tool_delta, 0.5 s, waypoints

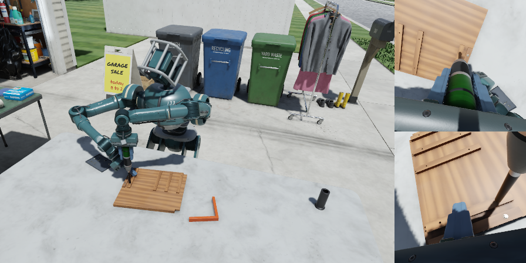R -292 894 1057, 69 70 -20, -27 0 -96, 0. L -300 739 993, 0 100 0, -100 0 1, 35. Base. Camera 930, 2 51 86, 100 -4 0

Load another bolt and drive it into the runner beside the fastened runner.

R497500503500499500500 L501500504500500500465 B500500500
